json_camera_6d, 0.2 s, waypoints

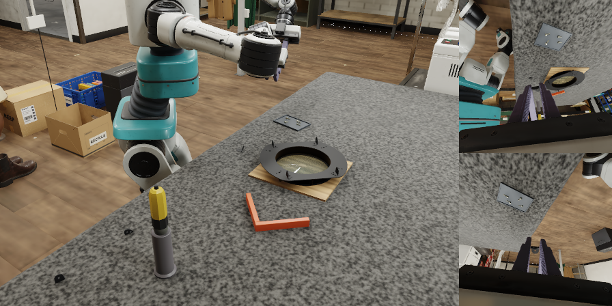R 146 -266 1410, 22 29 93, -93 -24 30, 21. L 155 -295 1425, -23 94 -25, 95 16 -28, 25. Base. Camera 1400, 0 -87 -49
{"right": {"position": [0.146, -0.266, 1.410], "rotation": [-0.306, 0.927, -0.216, -0.925, -0.237, 0.296], "gripper": 0.021}, "left": {"position": [0.155, -0.295, 1.425], "rotation": [0.221, 0.301, 0.928, 0.948, 0.157, -0.276], "gripper": 0.025}, "base": [0.000, 0.000, 0.000]}

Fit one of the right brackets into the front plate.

{"right": {"position": [0.146, -0.266, 1.410], "rotation": [-0.306, 0.927, -0.215, -0.925, -0.237, 0.296], "gripper": 0.020}, "left": {"position": [0.155, -0.291, 1.425], "rotation": [0.216, 0.307, 0.927, 0.948, 0.161, -0.274], "gripper": 0.025}, "base": [0.000, 0.000, 0.000]}
